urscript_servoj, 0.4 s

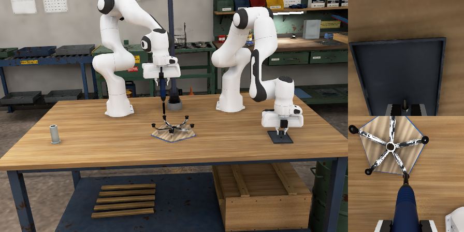R joints 15 -24 34 151 17 50 35, 328 -61 1021, -1 0 -100, 0 -100 0, 31. L joints -19 27 -1 135 2 18 -209, 527 540 790, 0 0 -100, 10 99 0, 11. Camera 2078 5 1493, -93 -1 -36, 1 100 -4
servoj([0.2562, -0.4113, 0.5886, 2.6291, 0.2966, 0.8799, 0.6169]) # right
rq_move(156) # right
servoj([-0.3388, 0.4718, -0.0238, 2.3619, 0.0429, 0.3078, -3.6469]) # left
rq_move(221) # left

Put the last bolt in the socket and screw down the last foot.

servoj([0.2703, -0.4317, 0.5888, 2.6443, 0.3105, 0.8847, 0.6186]) # right
rq_move(255) # right
